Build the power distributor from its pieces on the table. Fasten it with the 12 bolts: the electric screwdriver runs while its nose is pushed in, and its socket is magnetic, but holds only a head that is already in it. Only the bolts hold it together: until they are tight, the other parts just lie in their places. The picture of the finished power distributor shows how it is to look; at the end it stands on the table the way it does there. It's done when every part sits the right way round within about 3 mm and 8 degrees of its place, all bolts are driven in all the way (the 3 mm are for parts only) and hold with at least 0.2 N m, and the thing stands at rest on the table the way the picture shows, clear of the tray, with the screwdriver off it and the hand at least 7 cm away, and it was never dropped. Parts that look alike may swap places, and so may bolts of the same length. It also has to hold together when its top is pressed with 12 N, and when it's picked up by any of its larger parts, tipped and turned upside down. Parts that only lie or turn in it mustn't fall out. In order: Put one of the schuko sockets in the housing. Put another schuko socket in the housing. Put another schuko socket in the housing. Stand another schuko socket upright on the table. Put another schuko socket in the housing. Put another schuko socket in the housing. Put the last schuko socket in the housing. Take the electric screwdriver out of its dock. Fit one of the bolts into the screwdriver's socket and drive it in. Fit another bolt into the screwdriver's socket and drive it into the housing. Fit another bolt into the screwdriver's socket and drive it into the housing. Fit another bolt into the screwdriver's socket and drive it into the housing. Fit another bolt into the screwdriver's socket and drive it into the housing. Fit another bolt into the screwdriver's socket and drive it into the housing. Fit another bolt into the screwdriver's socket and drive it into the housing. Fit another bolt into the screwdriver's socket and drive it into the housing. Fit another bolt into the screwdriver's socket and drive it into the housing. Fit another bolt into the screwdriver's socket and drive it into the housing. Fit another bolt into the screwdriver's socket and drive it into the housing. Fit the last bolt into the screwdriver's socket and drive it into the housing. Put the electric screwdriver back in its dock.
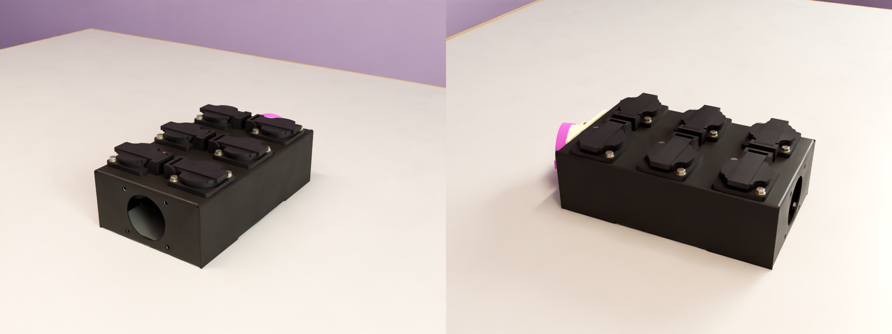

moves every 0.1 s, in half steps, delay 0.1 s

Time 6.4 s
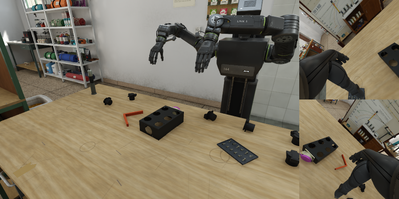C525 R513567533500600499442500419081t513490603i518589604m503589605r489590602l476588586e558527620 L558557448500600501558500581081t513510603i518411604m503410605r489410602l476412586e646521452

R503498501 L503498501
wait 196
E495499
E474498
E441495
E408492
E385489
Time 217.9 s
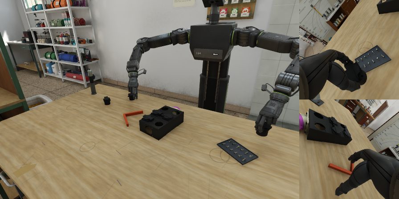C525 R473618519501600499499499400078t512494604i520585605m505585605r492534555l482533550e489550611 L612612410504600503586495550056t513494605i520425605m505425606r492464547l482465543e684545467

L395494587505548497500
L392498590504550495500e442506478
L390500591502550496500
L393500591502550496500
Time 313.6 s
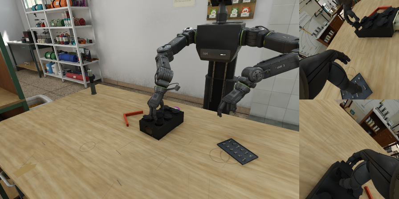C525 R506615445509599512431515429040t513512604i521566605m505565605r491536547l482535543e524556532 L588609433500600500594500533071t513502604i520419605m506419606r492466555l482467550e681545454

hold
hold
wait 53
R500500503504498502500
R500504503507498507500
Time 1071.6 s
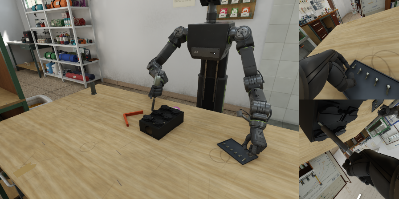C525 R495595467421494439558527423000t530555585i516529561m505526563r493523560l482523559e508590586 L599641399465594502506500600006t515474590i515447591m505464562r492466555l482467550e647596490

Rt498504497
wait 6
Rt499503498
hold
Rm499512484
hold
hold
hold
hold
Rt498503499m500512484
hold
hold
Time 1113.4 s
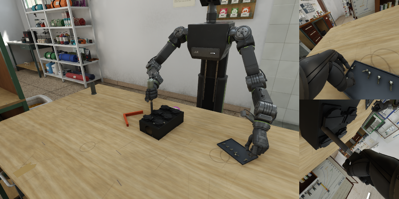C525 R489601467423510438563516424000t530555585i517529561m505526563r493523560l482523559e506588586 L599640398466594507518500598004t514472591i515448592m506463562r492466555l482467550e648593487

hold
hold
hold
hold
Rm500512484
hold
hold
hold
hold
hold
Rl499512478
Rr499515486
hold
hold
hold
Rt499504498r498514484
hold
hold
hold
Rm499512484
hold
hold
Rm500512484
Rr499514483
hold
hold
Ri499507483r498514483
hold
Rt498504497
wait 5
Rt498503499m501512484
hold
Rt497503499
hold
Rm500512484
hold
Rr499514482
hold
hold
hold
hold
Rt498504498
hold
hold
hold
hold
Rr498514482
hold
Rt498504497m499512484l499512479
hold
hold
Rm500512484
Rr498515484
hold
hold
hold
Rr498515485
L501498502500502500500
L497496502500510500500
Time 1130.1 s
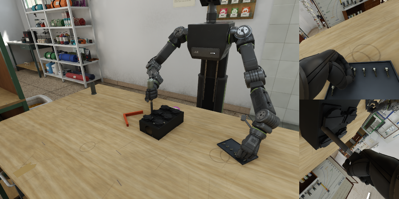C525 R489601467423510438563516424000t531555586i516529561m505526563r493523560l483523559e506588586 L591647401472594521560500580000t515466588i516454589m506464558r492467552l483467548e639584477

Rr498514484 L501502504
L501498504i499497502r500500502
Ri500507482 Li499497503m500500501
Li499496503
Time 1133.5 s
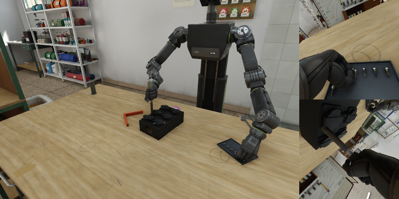C525 R489601467423510438563516424000t530554586i516529561m505526563r493523560l483523559e506588586 L591647401472594521560500580000t515467590i516455592m505464561r492467554l482467549e639584477

Lm500500497r500500498l501500498
Lm500500497r500500498
Ri500507483 Lr500500498l500500498
Rt498502499 Lm500500497r500500498l500500498
Lr500500498
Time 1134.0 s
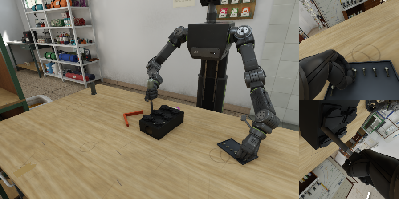C525 R489601467423510438563516424000t530553586i517529561m505526563r493523560l483523559e506588586 L591647401472594521560500580000t515467590i516455592m505464555r492467550l483467545e639584477

Rt499502499 Lm500500498r500500498l500500498
Lm500499498r500499498
Ll500499499
L500496503t501496498i501504498
L501492502t500497498r499499500
Rl499512479 L501488502m500500501l500499500
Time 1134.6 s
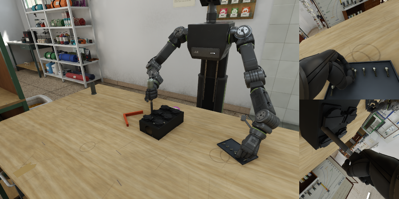C525 R489601467423510438563516424000t531553586i517529561m505526563r493523560l483523559e506588586 L591647401472594521560500580000t515467590i516455592m505463553r492466548l482466544e639584477

Rm499512484 L502484503i500503498r499499500
Rr498514482 L508478497t500497499m500500502r500499501l500500501
L514474489
Rm500512484 L520468483i500503499
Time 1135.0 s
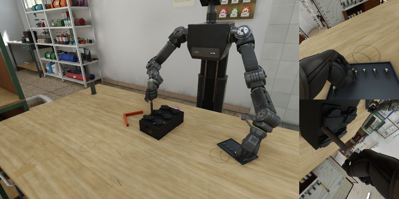C525 R489601467423510438563516424000t530553586i517529561m504526563r493522559l483523559e506588586 L592644400472594521560500580000t514467590i516455592m505463555r492465549l482466544e640583477

Rr498515484 L521470482m500500501r500500501
L516476488t501498499l500500501
Rt498502499 Lm500500501
Ri499507483
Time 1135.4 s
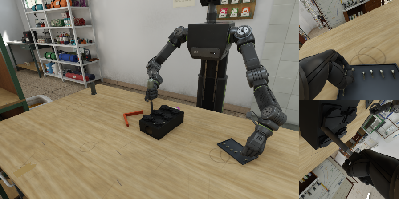C525 R489601467423510438563516424000t530553586i517529561m504526563r493522559l483523559e506588586 L595640397472594521560500580000t515467591i516455592m505463556r492465550l482466545e641581475

hold
Rr498515485 Lm500500501
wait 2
Rt498503499
Rl498511479
Rt497503498m501512484
Rr498515485
Rt497504498
Rt499502499
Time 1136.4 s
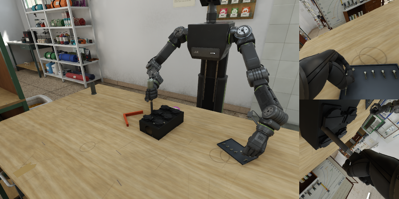C525 R489601467423510438563516424000t530553586i516529561m505526563r493522559l482523559e506588586 L595640397472594521560500580000t515467591i516455592m505463557r492465550l482466545e641581475

Rt499501500
hold
Rm500512484l500512479
Rt499502499r499515486
Lt500498498
Rt498503498
Rl499512478
Lt500497499
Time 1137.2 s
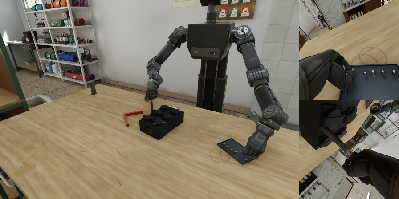C525 R489601467423510438563516424000t530553586i516529561m505526563r493522559l483523559e506588586 L595640397472594521560500580000t515467590i516455592m505463557r492465550l482466545e641581475

Rt498503498
Rt498504498
hold
Rt497504498r498515485
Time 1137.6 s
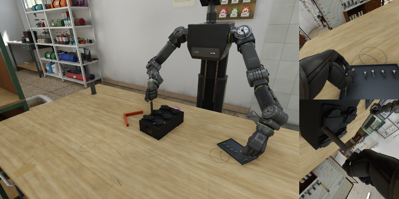C525 R489601467423510438563516424000t530553586i516529561m505526563r493522559l483523559e506588586 L595640397472594521560500580000t515467590i516455592m505463557r492465550l482466545e641581475

hold
Rt499502499
Rt499501500
hold
hold
Ri500507483
hold
hold
Rt499502499
Rr498515486
Li501503498
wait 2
Rm499512484l498511478 Lt500498499
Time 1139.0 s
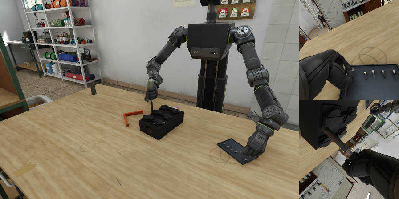C525 R489601467423510438563516424000t530553586i517529561m505526563r493523560l483523559e506588586 L595640397472594521560500580000t515467590i516455592m505463557r492465550l482466545e641581475

hold
Rr498514484
Rm500512484
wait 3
Rl499512478
hold
Rl500512478
hold
Rm501512484
Rr499514483
hold
Ri499508484
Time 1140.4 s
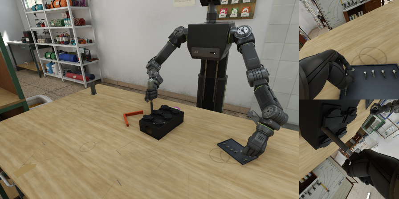C525 R489601467423510438563516424000t530554586i516529561m504526563r493523560l482523559e506588586 L595640397472594521560500580000t515467590i516455592m505463557r492465550l482466545e641581475

hold
Rm500512484
hold
Rt498502499
Rt498503498
hold
Rt497503498r498514483
Rt497503498
hold
Rt499502499
Rt499501500
hold
hold
Rt499502499l499512479
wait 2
Rt498503499m499512484
hold
Rt498504498
Ri500507483m500512484l498511479
hold
Rt497504498r499514482
Rt498502499
Rt499501499
hold
Rr498515484l499512478
Rm501512484
hold
Rr498515485l499512478 Lt501498499
hold
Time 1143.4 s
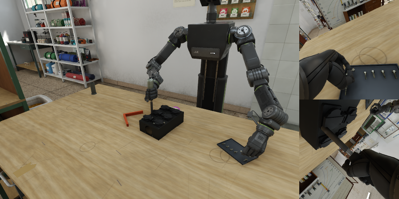C525 R489601467423510438563516424000t530553586i516529561m505526563r493522558l482523559e506588586 L595640397472594521560500580000t515467590i516455592m505463557r492465550l482466545e641581475

hold
hold
Rm500512484r498515485
hold
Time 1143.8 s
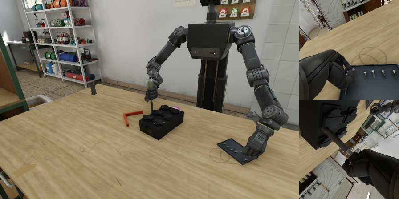C525 R489601467423510438563516424000t530553586i516529561m505526563r493522559l483523559e506588586 L595640397472594521560500580000t515467591i516456592m505463557r492465550l482466545e641581475

Rl500512478
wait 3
Rr498515485
R501494504 L501498514500498500500
R501490504 L501498534500492500500
R501480504l499512478 L501498559500486500500
R502466503 L500496584498480501500i500502498
R502458503r498515486 L501498602498478501500e562578596
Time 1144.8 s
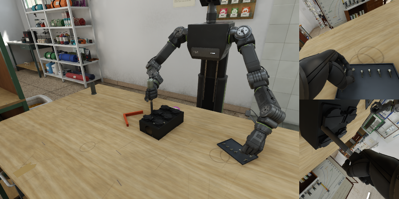C525 R489598467423510438563516424000t530553586i517529561m505526563r493522559l483523559e505587586 L595640405471594519554499584000t515467591i516456592m505463557r492465550l482466545e649591484

R501458502 L500500610500476503500
R501466502 L498502611501474502500
L496504612501474502500
Rl498511478 L498502614501474502500
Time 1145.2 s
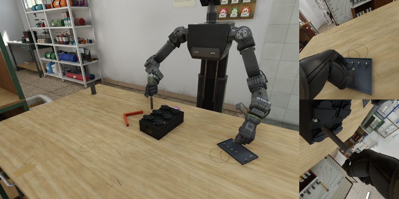C525 R489593467423510438563516424000t530553586i517529561m505526563r493522560l483523559e502584586 L595641420469594515543500590000t515467591i516455591m505463557r492465550l482466545e658602501

L500498614501474502500
Rm499512484 L501498616501474502500t499497499
L503500615501474502500
L503504615500474500500e506520612
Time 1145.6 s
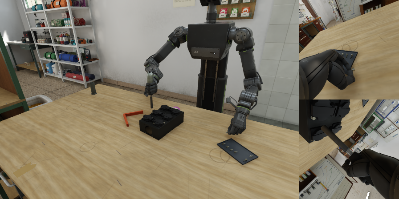C525 R489593467423510438563516424000t530553586i517529561m504526563r493522560l482523559e502584585 L595641439467594510529500596000t515467591i516455591m505463557r492465550l482466545e661608520

Rm500512484 L502504613500474500500e517510600
Rr499515485 L501504612500474500500e527500587
L501502612500474500500i500502499e534494577
L501502609501474502500e532490571
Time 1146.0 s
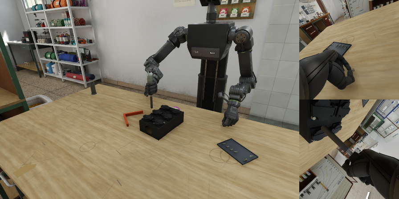C525 R488593467423510438563516424000t530553586i517529561m504526563r493522560l482523559e502584585 L595642458466594504514500599000t514467591i516455591m505463557r492465550l482466545e665609537

L501502609503474500500e530488567
Rl500512478 L501502602501474502500e527486557
L500504594500476500500e528484544
L501512572500482500500e524486529
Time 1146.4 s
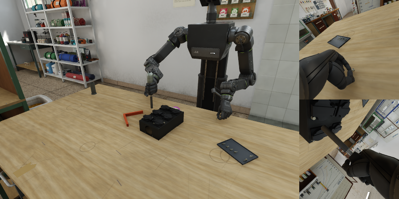C525 R489593467423510438563516424000t530553586i517529561m504526563r493522560l482523559e502584585 L595642475465594499498500600000t514467591i516455591m505463557r492465550l482466545e670606547

L502522543t501498498
Rm501512484r498515485 L503524520
hold
hold
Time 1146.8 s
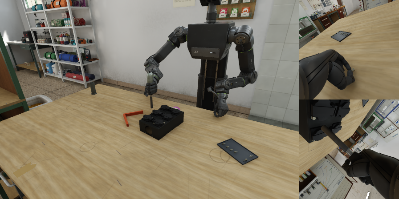C525 R489593467423510438563516424000t530553586i517529561m505526563r493522559l483523559e502584585 L595645482465594497492500600000t515467590i516455591m505463557r492465550l482466545e672605550

hold
Rm500512484
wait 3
Ri499508484l498512478
L501500502
Rr497515485l499512478 L501504502
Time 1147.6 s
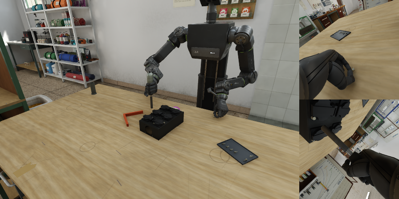C525 R488593467423510438563516424000t530553586i516529561m505526563r493522559l482523559e502584585 L595646483465594498493500600000t515467590i516455591m505463557r492465550l482466545e672605550

L501508502
L501508502
Rt498503499 L503508500
L503506500
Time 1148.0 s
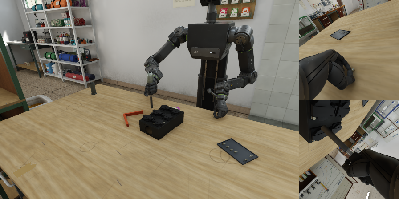C525 R488593467423510438563516424000t530553586i516529561m505526563r492522559l482523559e502584585 L595647483465594498493500600000t515467590i516455591m505463557r492465550l482466545e672605550

L503506500
Rt498503499r499515486 L501506502
Rt498504498 L501506502t500498499
Rm499512484 L501498502
